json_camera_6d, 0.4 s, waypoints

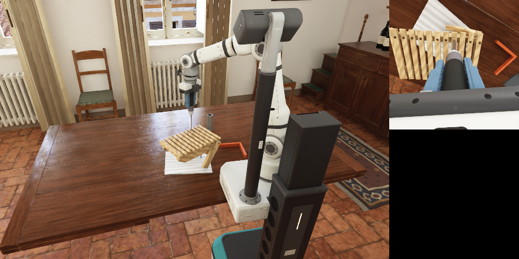R -21 -129 1309, 0 86 51, 68 -37 63, 31. Base. Camera 874, 0 -86 -50
{"arm": {"position": [-0.021, -0.129, 1.309], "rotation": [-0.732, -0.346, 0.587, 0.681, -0.368, 0.633], "gripper": 0.031}, "base": [0.000, 0.000, 0.000]}

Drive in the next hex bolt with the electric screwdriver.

{"arm": {"position": [-0.021, -0.127, 1.310], "rotation": [-0.732, -0.345, 0.587, 0.681, -0.368, 0.633], "gripper": 0.000}, "base": [0.000, 0.000, 0.000]}
